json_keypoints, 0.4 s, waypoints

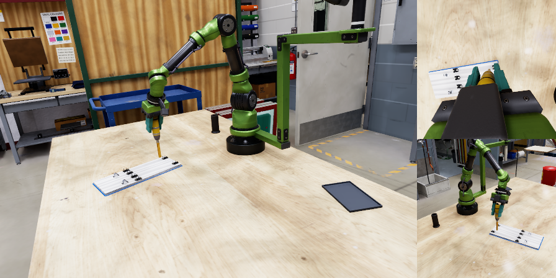R 374 -88 152, 9 -40 -91, -97 -25 1, 34. Camera 621 1013 473, -38 -86 -33, -90 43 -8
{"arm": {"points": [362.4, -39.4, 261.6, 399.6, -81.0, 152.1, 347.6, -94.3, 152.6]}}

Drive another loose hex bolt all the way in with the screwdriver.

{"arm": {"points": [358.6, -41.5, 261.1, 379.5, -87.3, 151.8, 360.2, -92.3, 152.0]}}
